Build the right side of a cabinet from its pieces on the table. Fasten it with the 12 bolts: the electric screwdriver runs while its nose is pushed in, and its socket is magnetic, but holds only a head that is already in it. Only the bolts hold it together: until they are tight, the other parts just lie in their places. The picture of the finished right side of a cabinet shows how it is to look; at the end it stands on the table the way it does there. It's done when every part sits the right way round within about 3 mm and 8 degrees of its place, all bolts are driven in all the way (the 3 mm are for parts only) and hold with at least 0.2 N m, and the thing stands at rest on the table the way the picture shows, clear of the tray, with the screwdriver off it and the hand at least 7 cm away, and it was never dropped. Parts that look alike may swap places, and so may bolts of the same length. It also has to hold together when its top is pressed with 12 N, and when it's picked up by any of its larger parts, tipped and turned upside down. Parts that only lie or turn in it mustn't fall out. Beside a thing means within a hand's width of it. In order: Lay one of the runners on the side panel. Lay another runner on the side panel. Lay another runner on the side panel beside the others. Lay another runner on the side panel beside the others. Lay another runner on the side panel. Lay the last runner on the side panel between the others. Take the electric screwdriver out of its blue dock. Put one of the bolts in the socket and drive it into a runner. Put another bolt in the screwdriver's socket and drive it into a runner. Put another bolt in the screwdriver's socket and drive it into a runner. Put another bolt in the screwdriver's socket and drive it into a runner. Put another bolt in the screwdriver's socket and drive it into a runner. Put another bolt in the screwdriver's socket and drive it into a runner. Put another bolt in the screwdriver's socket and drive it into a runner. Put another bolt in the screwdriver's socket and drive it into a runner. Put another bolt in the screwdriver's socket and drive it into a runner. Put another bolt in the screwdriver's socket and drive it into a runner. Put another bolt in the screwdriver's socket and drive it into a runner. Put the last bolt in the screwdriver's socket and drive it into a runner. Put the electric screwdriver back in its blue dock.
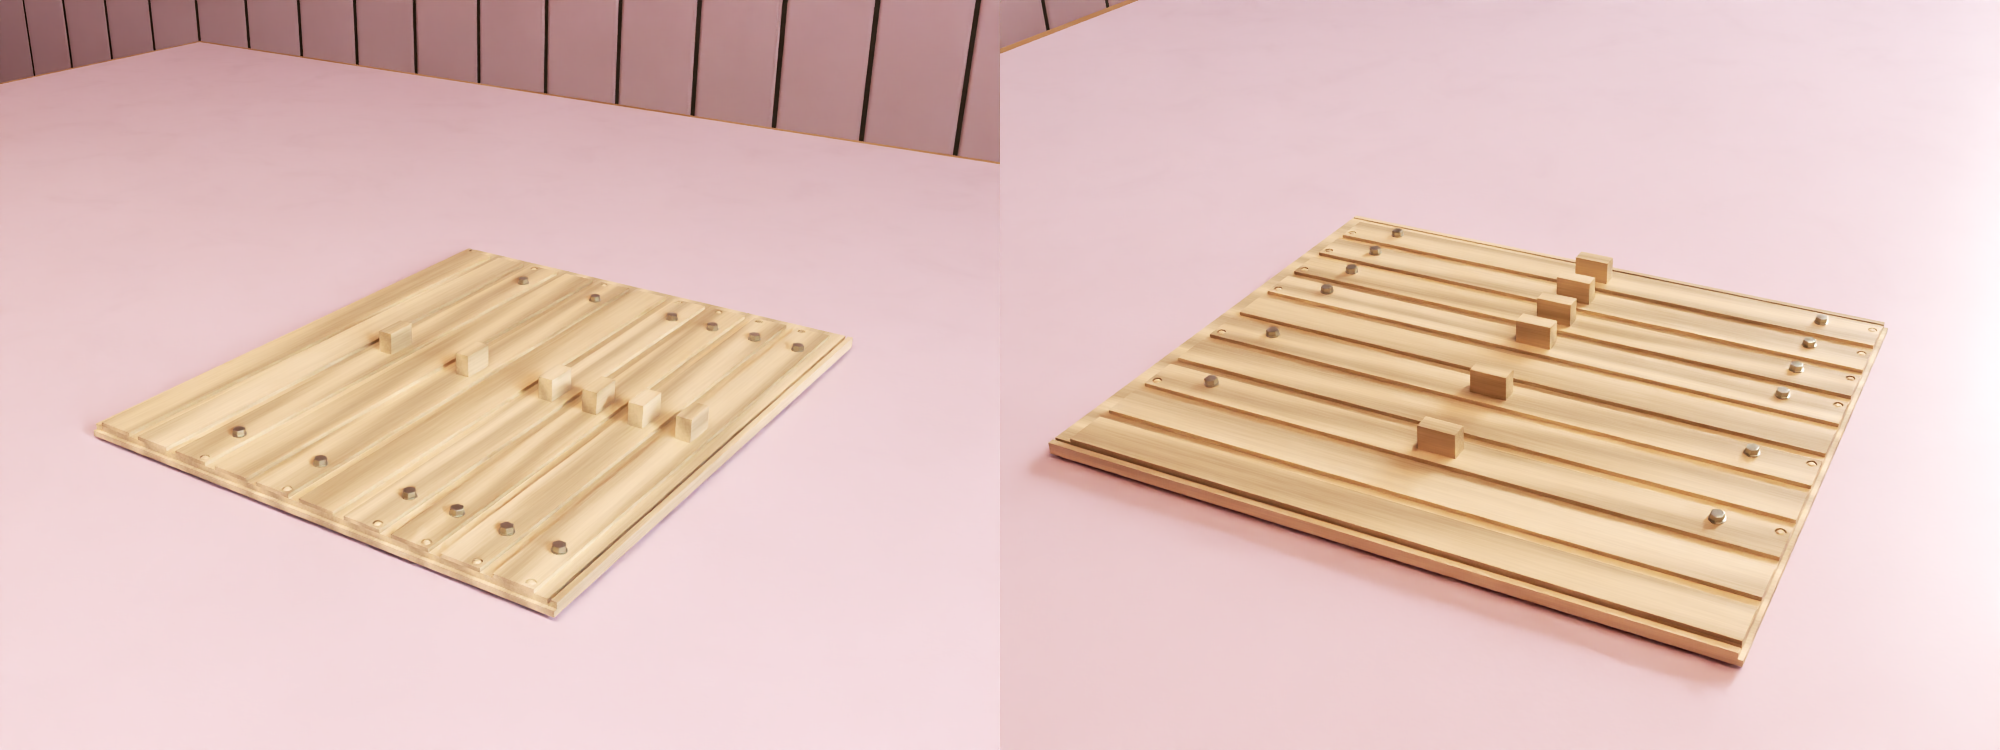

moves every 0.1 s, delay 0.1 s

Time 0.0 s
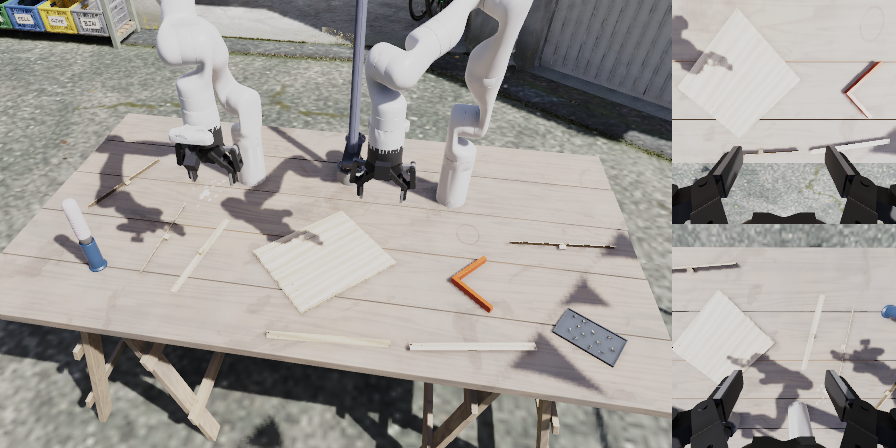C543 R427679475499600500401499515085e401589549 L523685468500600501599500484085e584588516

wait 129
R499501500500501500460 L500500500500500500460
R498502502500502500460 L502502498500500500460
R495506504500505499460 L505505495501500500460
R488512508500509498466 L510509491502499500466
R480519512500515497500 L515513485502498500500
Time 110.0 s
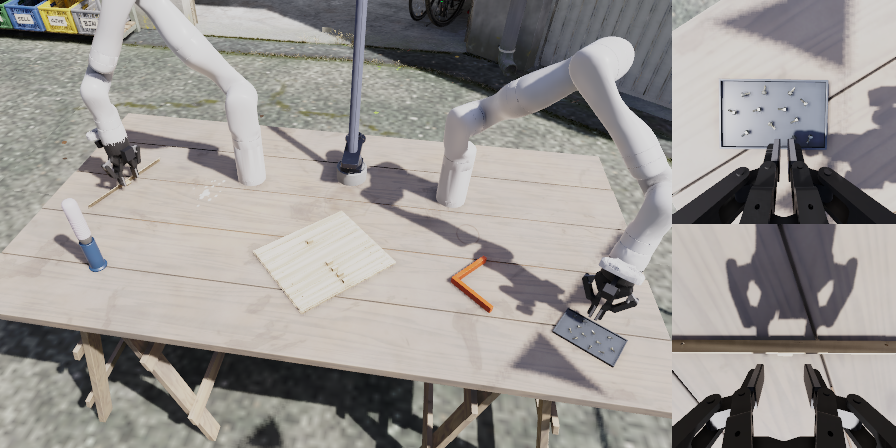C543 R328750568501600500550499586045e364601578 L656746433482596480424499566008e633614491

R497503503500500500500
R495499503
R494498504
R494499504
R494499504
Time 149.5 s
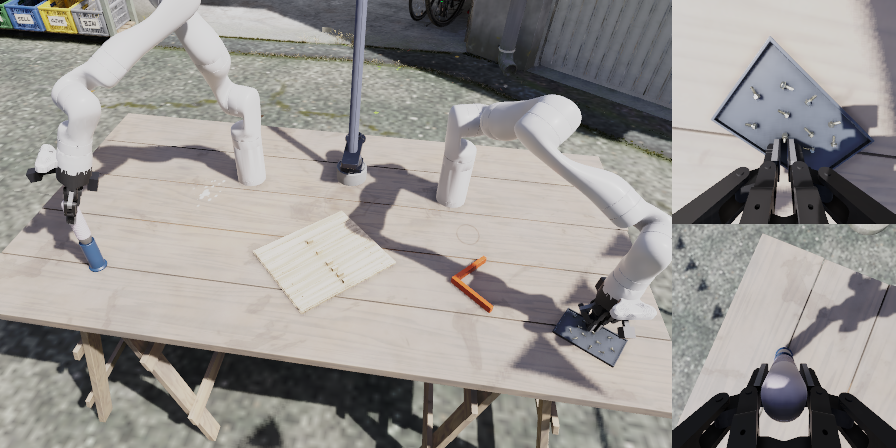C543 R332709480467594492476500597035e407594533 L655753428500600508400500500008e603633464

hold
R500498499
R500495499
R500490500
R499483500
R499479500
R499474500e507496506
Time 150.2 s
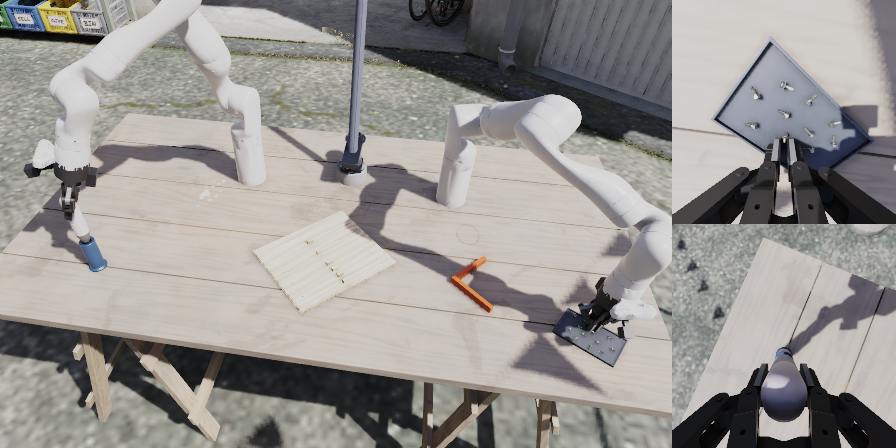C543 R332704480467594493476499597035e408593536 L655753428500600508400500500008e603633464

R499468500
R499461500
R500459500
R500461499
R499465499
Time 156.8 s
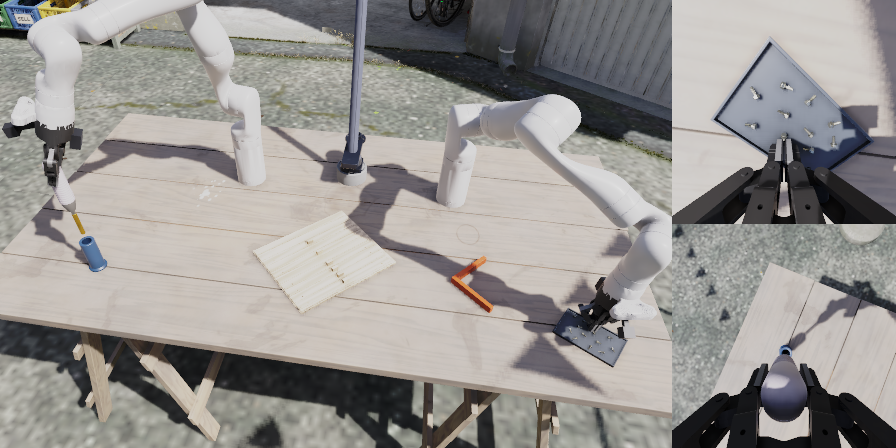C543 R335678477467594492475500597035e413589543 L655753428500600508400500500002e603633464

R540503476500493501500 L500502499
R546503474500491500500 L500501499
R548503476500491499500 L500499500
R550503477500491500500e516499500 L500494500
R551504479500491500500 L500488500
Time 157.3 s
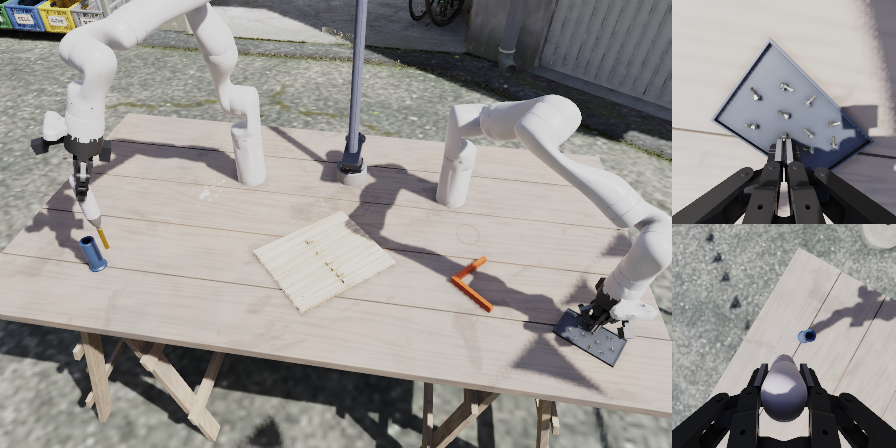C543 R357680465469594487461500592035e420588543 L655753428500600509400500500002e603633464

R552504481500491500500 L500485499
R552503484500491499500 L500487500
R555505486500491499500 L500491500
R555505488500491500500 L500494500
R555504490500490500500 L500497500
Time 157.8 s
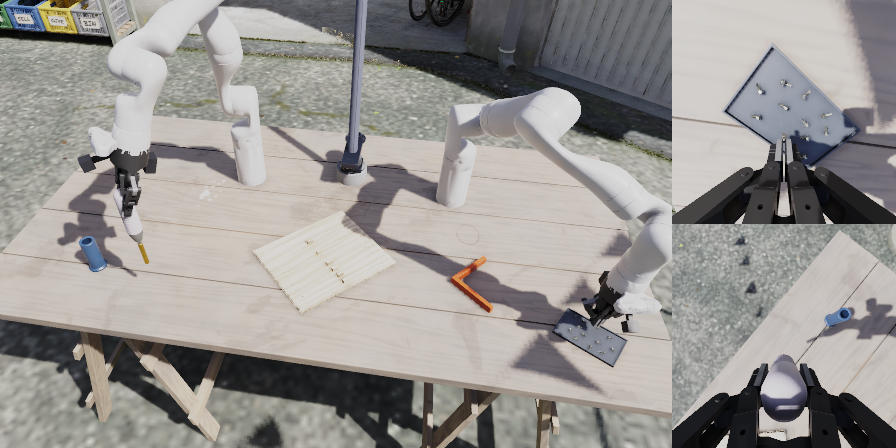C543 R385683456471594482446500584035e427587544 L655747428500600508400500500002e602630466

R555503493500490500500e516499504
R555503496500491500500
R555503498500491500500
R556504502500491500500
R557506504500490499500
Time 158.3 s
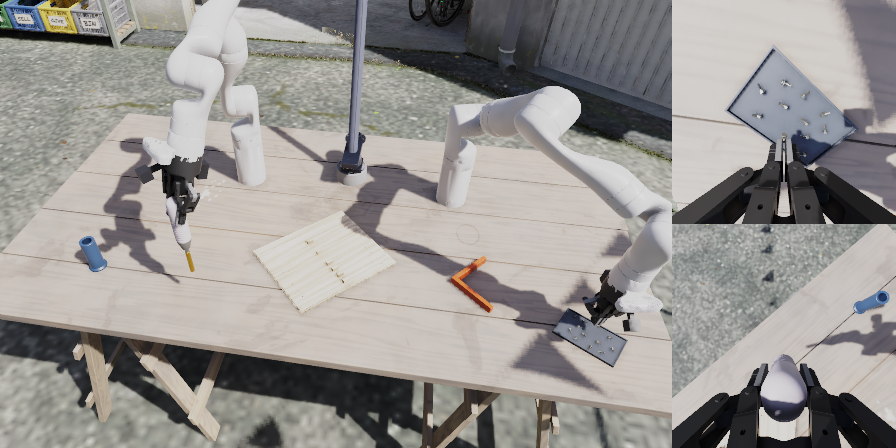C543 R414686453474594477433499574035e435586547 L655746428500600508400500500002e603630466

R556506507500490499500
R552506509500491500500
R553504511500491500500
R554503514500490500500
R554503519500490500500
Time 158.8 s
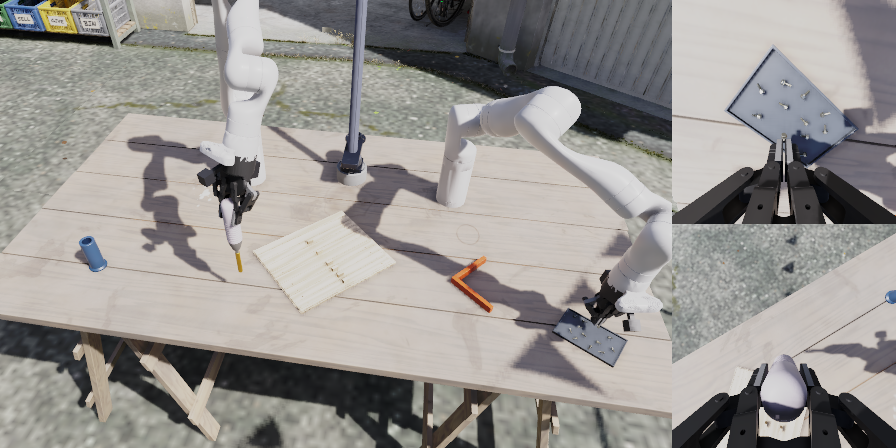C543 R443689457479594473421499561035e440586550 L655746428500600508400500500002e603630466

R553502522500490500500
R552503524500490500500
R550504523500490500500e512500509
R549505525501490499500
R547505528501491499500
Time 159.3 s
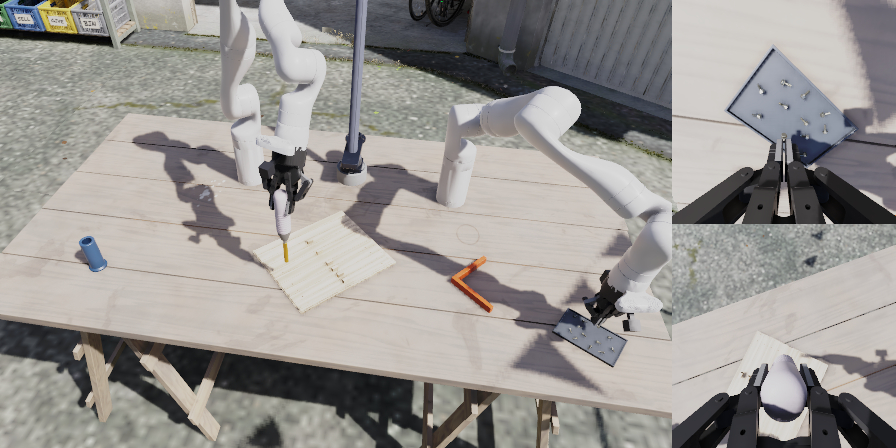C543 R471691469484594469411499546035e445585555 L655746428500600508400500500002e603630466

R546505532500490500500
R544504534500490500500
R541505535500490500500
R539506534500490500500
R534509530500492500500
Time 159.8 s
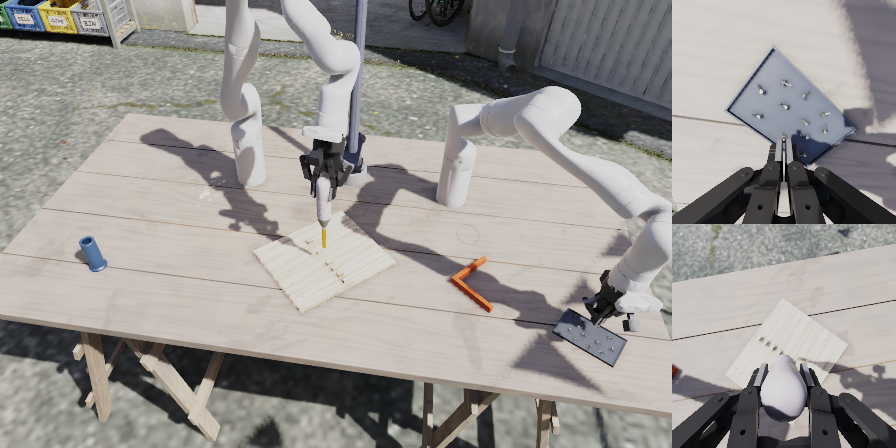C543 R494694486490594467404500529035e449585559 L655746428500600508400500500002e603630466

R526513525501494500500
R517516517501496500500
R510517509500497499500
R503516504
R501513501
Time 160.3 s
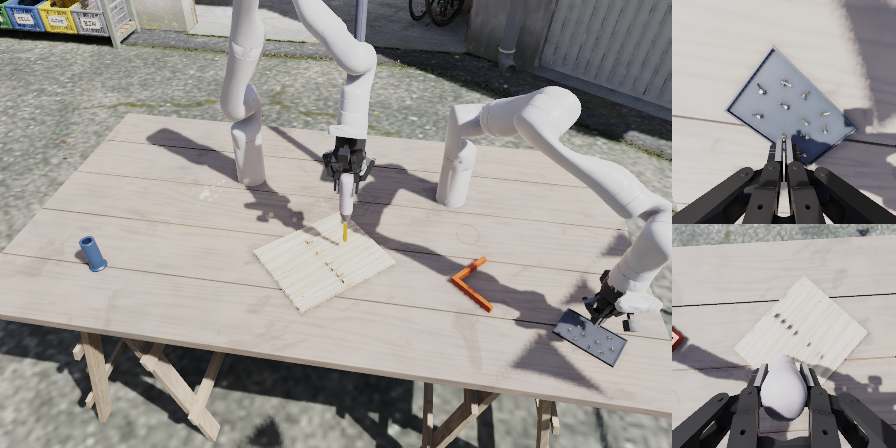C543 R504703495493594467402500521035e454587558 L655746428500600508400500500002e603630466

R500507500
R500503499
R500500499
hold
hold
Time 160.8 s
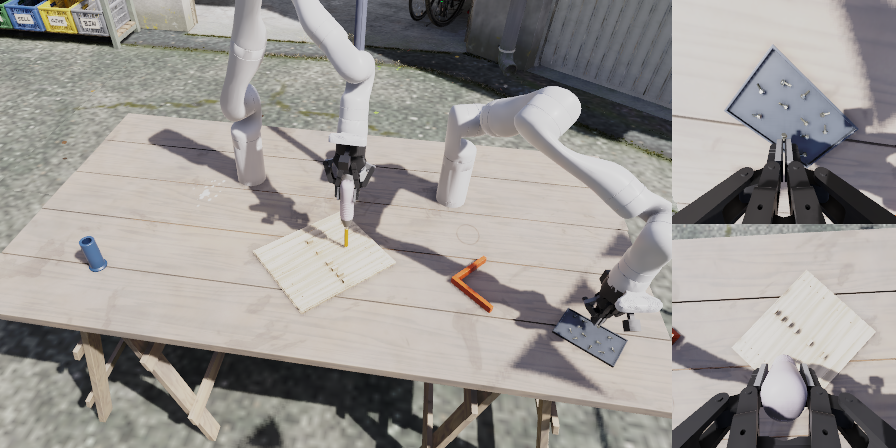C543 R505706495493594467402500521035e455587557 L655746428500600508400500500002e603630466

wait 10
R500500500
R500501500
R500502499
R500503499
R500503500
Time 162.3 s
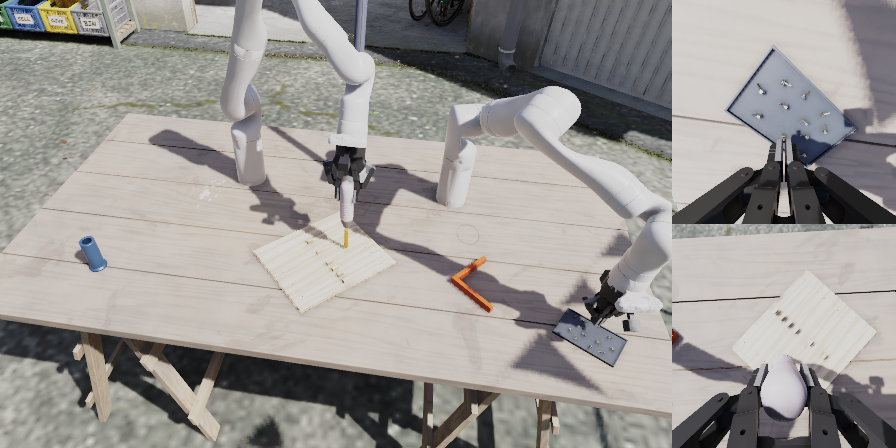C543 R505707495493594467402500521035e455587557 L655746428500600508400500500002e603630466

R500504501
R501503501
R500502500
R500502500
hold
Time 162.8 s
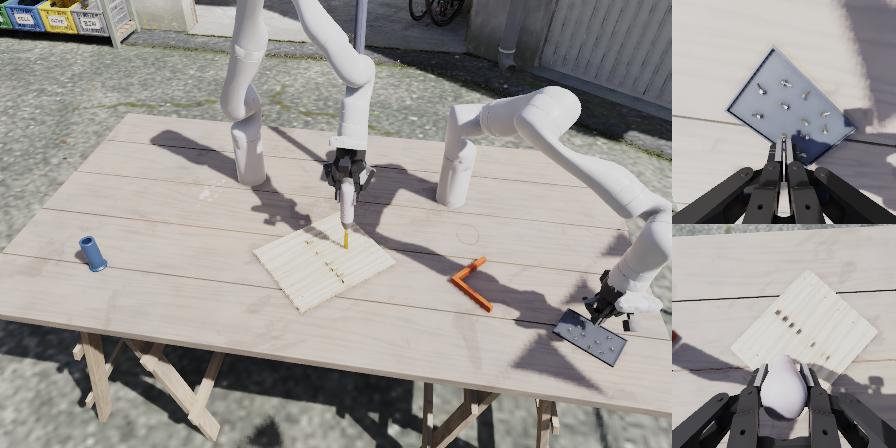C543 R505708495493594467402500521035e456588556 L655746428500600508400500500002e603630466

hold
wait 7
R500501500 L498500501
R500499500 L496500502500502501500
R500495500 L490500504500505503500
R500490500 L483500508500508504500
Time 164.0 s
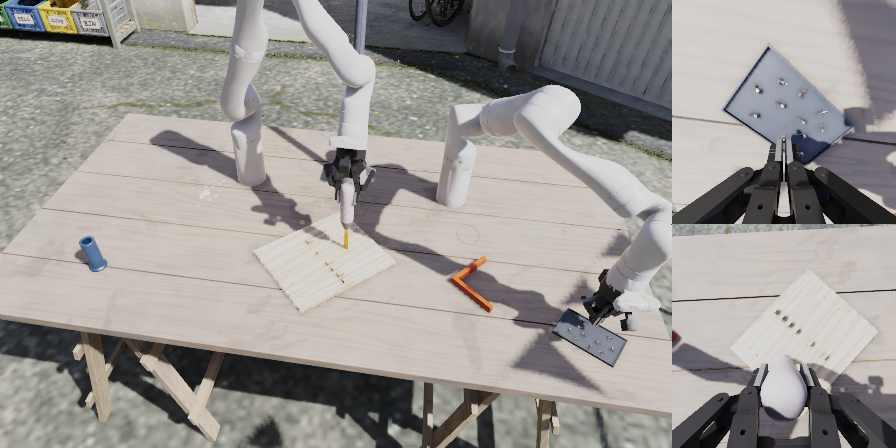C543 R505708495493594467402500521035e456588557 L653746429498600508400498503002e602629467

R502483499500503499500 L473501513499513507500
R504480497500506497500 L463501516499518509500
R507483494501511494500 L456501519498521511500
R511488491502517491500e502501500 L451502520498523512500e499482514
R514494489504522489500 L451501522497524513500
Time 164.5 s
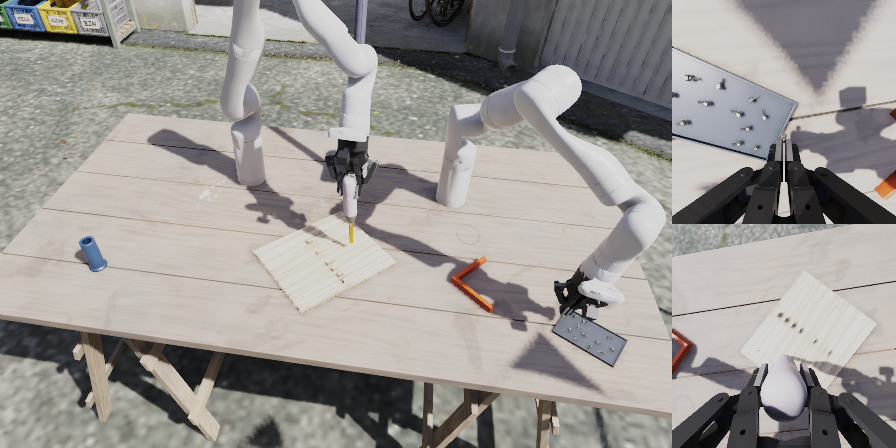C543 R507700493495595469407507536035e454587557 L634747438485598508408483536002e602619474

R517499487504526487500 L449502523496524514500
R518501484505529486500 L451501523494523513500e506485515
R519503485506530486500 L451501523494523513500
R518503484506530486500 L452501523493523513500
R518503485507529487500 L453502523492522513500
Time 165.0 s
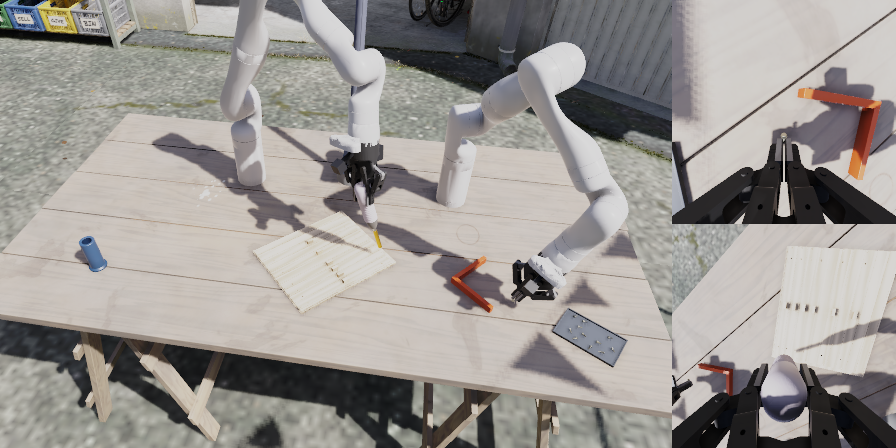C543 R516702485505598479441520578035e459590551 L607748450466593510438470573002e604612481

R518502486507528488500 L454503523491521513500
R517502487508527490500 L453502521491521513500e511497506
R515502489507523491500 L453502521490520513500
R511501491505517494500 L454502520489519512500
R507500494504513495500 L455502521489519512500
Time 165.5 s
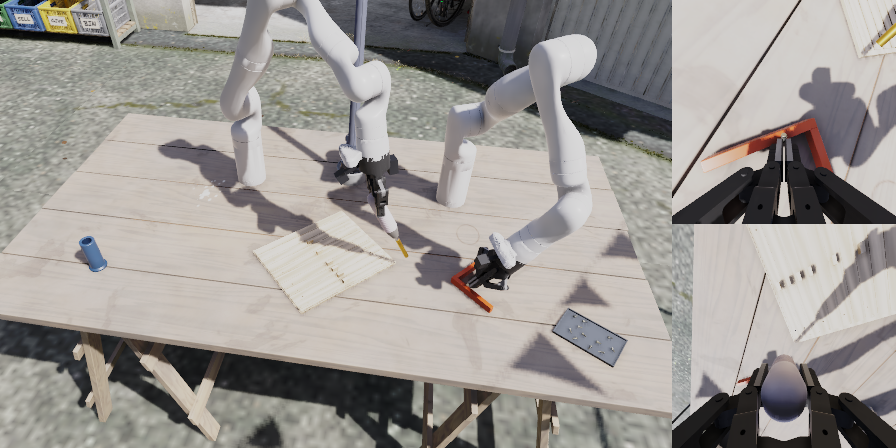C543 R524703479514598487484515598035e464595543 L585748460450586508475477594002e611609486

R505499497503508497500 L446505524490520514500
R503499498501504498500 L447509526491519513500e514513490
R499499501499499500500 L502501499500500501500
hold
hold
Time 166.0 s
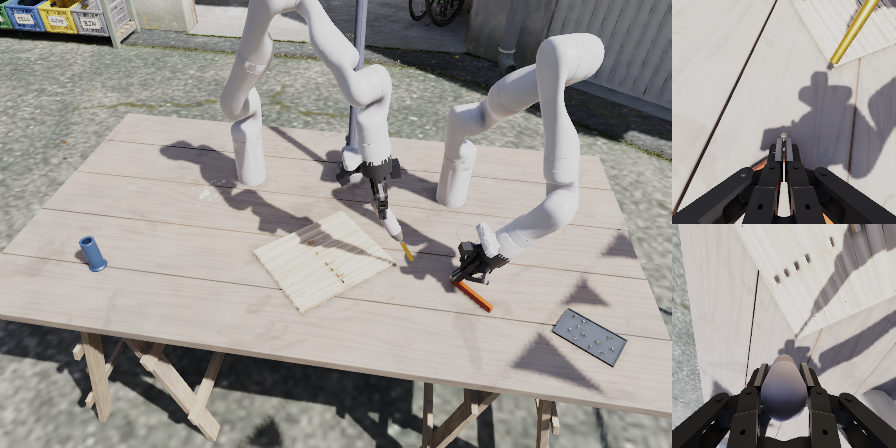C543 R525704479516598488491513599035e464595543 L578748463445583509488481597002e614609487

hold
hold
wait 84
L500500500
R501498499501500499500 L500498500
R501498499501501499500 L500495500
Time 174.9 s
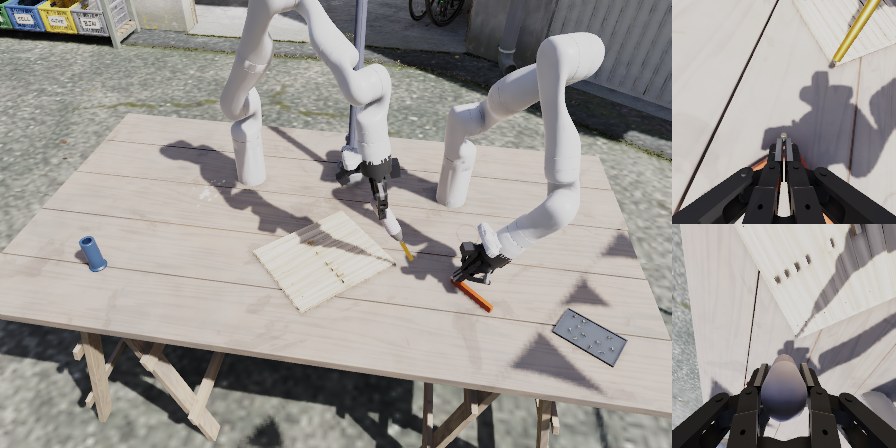C543 R525704479516598488491513599035e464595542 L578748463445583509487481597002e613609487

L498491500
R501499500 L497489501500501501500
L492490504498503502500
L487493507497505504500
L479499512495508506500
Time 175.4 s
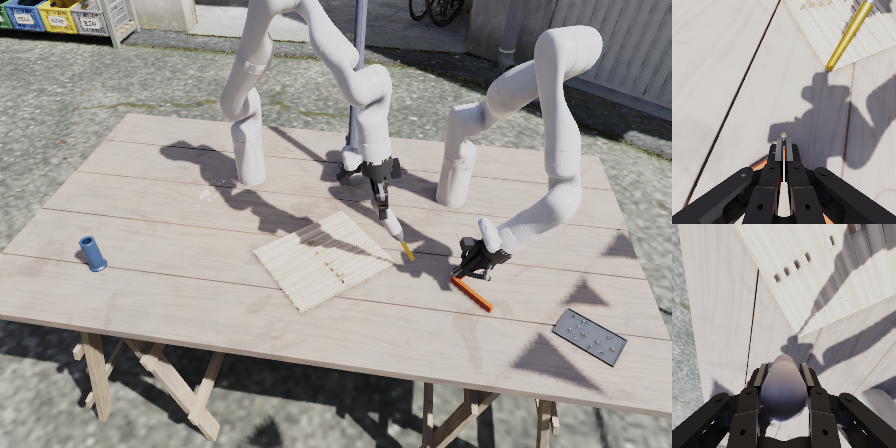C543 R526703478516598489492513599035e465596542 L576743464444582509490482598002e613606490

L472506515493511507500
L467511517492512508500
L467511517492511508500
L473508514493509507500
L480504510495506505500e508509494
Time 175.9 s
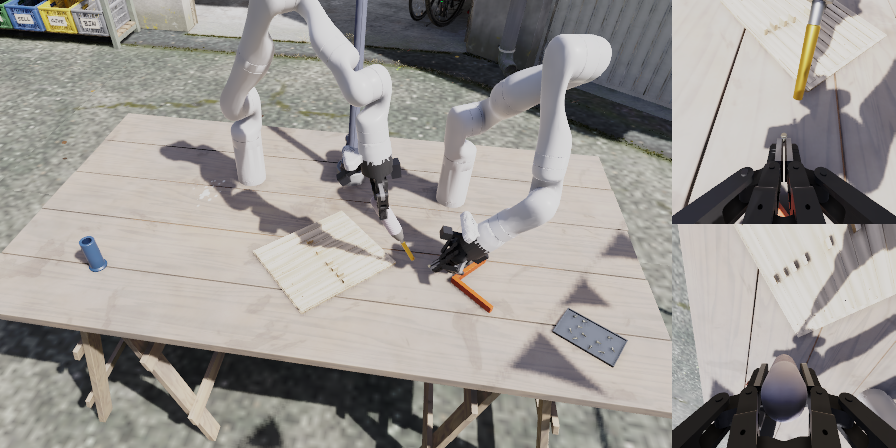C543 R526703478516598489492513599035e465595542 L560747472436576511511495599002e620612486

L488500505497503503500
L493499503
hold
hold
hold
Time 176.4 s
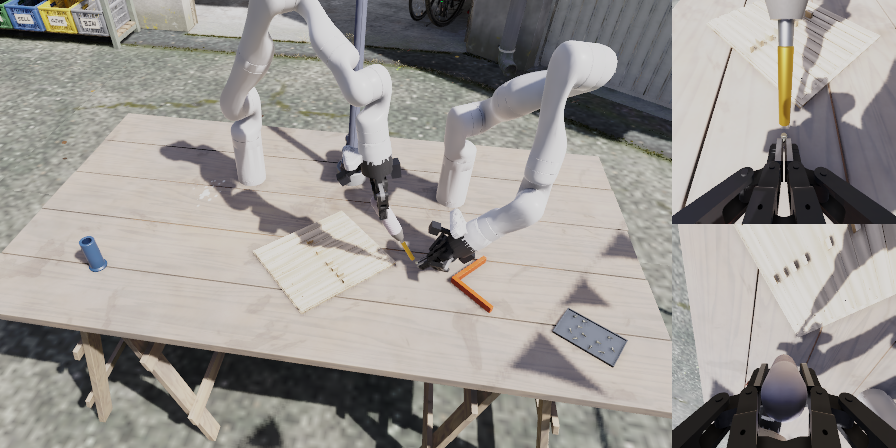C543 R526703478516598489492513599035e465595542 L556747474433574511515499599002e621613485

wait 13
L498499500
L495499501
L493499501
R500499500500501499500 L493499501
L496497500
L499497500
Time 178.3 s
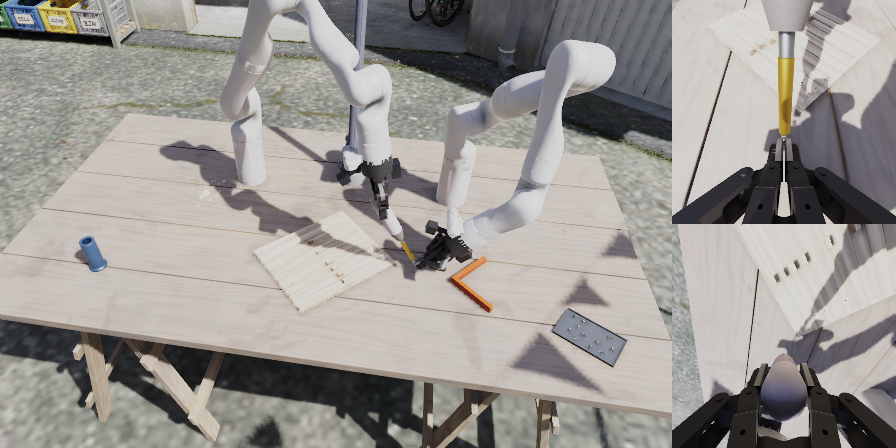C543 R526704478516598489492513599035e464595542 L553747474433574511515499599002e619612485

L501496500
R500498500 L501497500
L501496500
hold
L500498500
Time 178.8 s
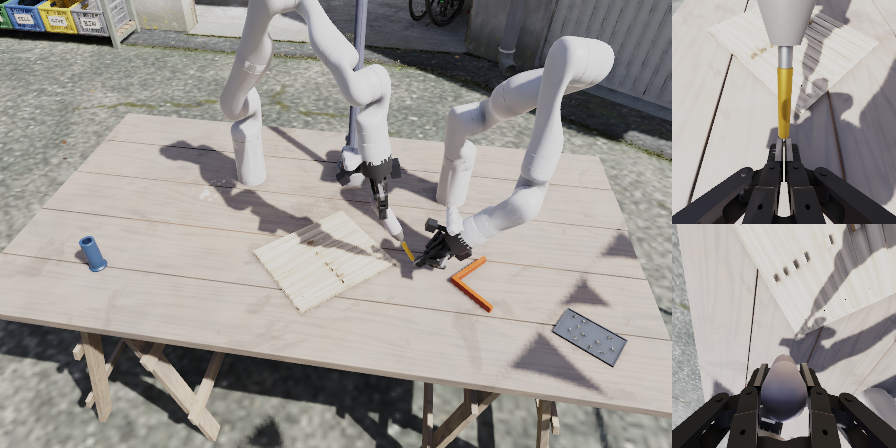C543 R525703478517598489493513599035e464595542 L553745474433574511515499599002e619610487

L499499500
L499498500
L499499500
hold
hold
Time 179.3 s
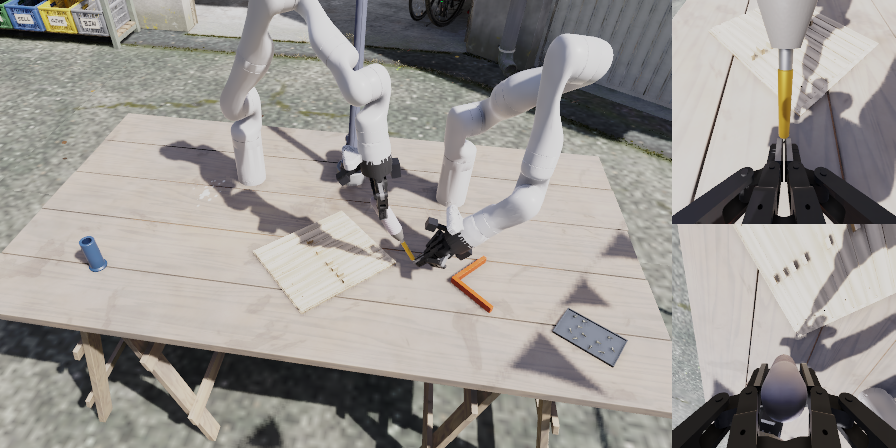C543 R525703478516598489493513599035e464595542 L553744474433574511515499599002e618610487

hold
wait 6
R500499500499497500500
R500499500496493500500 L499499501
R500499500492486501500
R501499500488479502500
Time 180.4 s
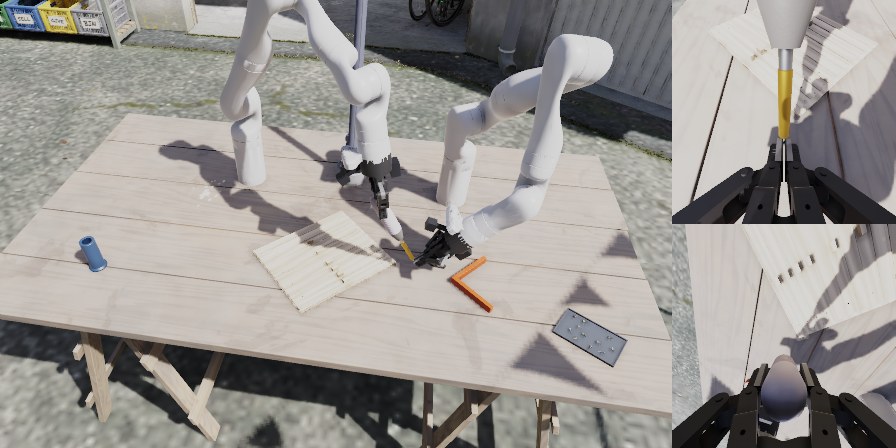C543 R525703478517597485482518597035e463594544 L553744474433574511515499599002e618610487

R501499499485474502500
R501500499484471502500
R501500499483469502500
R501499499483469502500
R501499500483470502500
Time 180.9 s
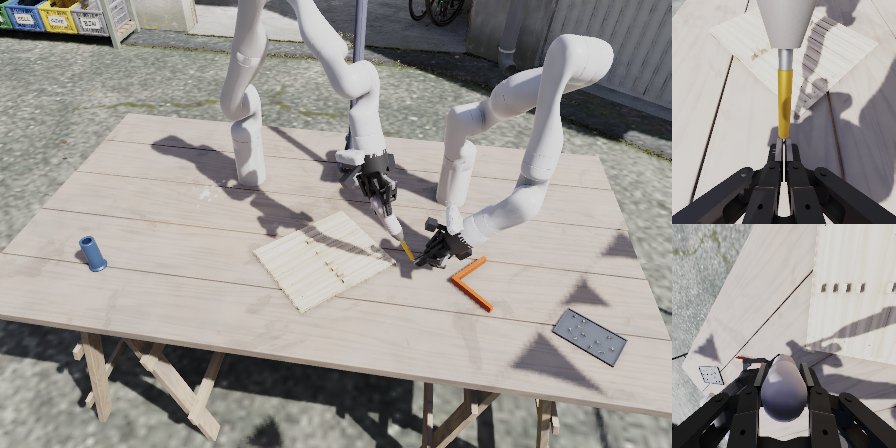C543 R526703478525591467436541565035e456589550 L553745474434574511515499599002e618610487

R501499499483470503500
R501499500482469502500
R500498499483469502500e477497492
R500498500488480502500e482499490
R501498500497495500500
